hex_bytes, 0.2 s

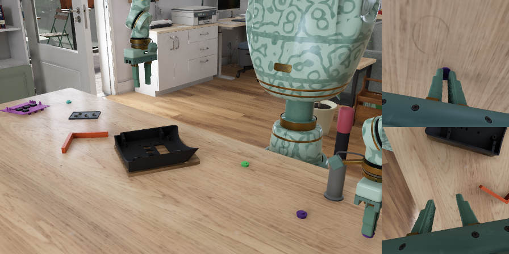R -170 342 1294, 0 100 0, -67 0 -75, 40. L 370 489 666, 0 100 0, 67 0 75, 11. Base. Camera 1284, 0 37 93, 100 0 0

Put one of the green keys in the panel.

800800800800800800A2E7EB7F9653800800800FF9800800800
